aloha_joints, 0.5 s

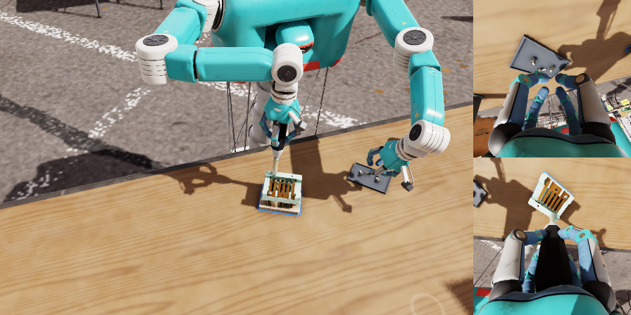R joints 88 54 -68 102 -83 94 16, 459 -184 211, 0 0 -100, -63 -78 0, 27, tips 0 -20 123, 21 0 123, 0 20 122, -19 0 122. L joints 88 14 -89 28 -60 96 -26, 527 94 76, -43 -13 -89, 54 -83 -15, 19, tips 0 16 123, 16 0 123, 0 -17 123, -16 0 123. Torso joints 388. Base. Camera 1136 -525 922, -65 22 -72, 31 95 1
[1.529, 0.244, -1.546, 0.480, -1.045, 1.683, -0.455, 0.15, 0.000, 0.016, 0.123, 0.016, 0.000, 0.123, 0.000, -0.017, 0.123, -0.016, 0.000, 0.123, 1.528, 0.948, -1.179, 1.788, -1.446, 1.643, 0.281, 0.21, 0.000, -0.020, 0.123, 0.021, 0.000, 0.123, 0.000, 0.020, 0.122, -0.019, 0.000, 0.122, 0.388, 0.000, 0.000, 0.000]

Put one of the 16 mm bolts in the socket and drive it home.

[1.531, 0.221, -1.620, 0.437, -1.100, 1.698, -0.285, 0.15, 0.000, 0.016, 0.123, 0.016, 0.000, 0.123, 0.000, -0.016, 0.123, -0.017, 0.000, 0.123, 1.521, 0.944, -1.186, 1.787, -1.452, 1.638, 0.280, 0.10, 0.001, 0.003, 0.110, -0.012, -0.006, 0.101, 0.006, -0.008, 0.104, 0.009, -0.006, 0.104, 0.388, 0.000, 0.000, 0.000]
